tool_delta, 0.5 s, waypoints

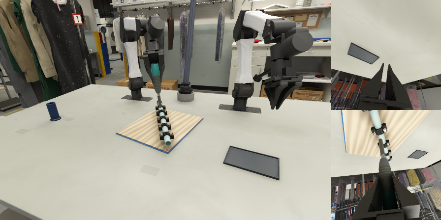R -44 187 721, 9 74 -67, 100 -7 6, 31. L 366 253 564, -2 91 -42, 100 0 -5, 12. Camera 381, -2 41 91, 100 4 0

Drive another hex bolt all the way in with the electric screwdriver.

R512487500500502501490 L500500500500500500501
